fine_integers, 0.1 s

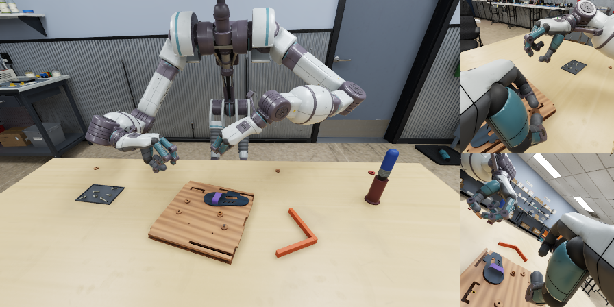R 704 -127 168, 19 57 -80, 22 77 60, 18, tips 24 31 133, 25 85 136, 9 54 92. L 572 27 158, -27 -48 -83, -80 59 -7, 5, tips 24 -39 134, 27 -73 136, 9 -55 81. Base. Camera 1233 127 550, -85 -9 -52, -8 100 -3
70399,-12669,16834,4179,28452,9407,1837,2429,3085,13340,2522,8530,13557,864,5394,9244,57190,2661,15849,11616,-23522,4397,476,2432,-3906,13351,2666,-7343,13574,896,-5499,8097,0,0,0

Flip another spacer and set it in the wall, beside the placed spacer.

70472,-13560,19025,4187,27425,11492,1853,2432,3064,13341,2501,8531,13548,867,5401,9210,59310,450,17922,11394,-22043,5418,0,2489,-4302,13203,2770,-6981,13422,897,-5480,8068,-6,-7,-1
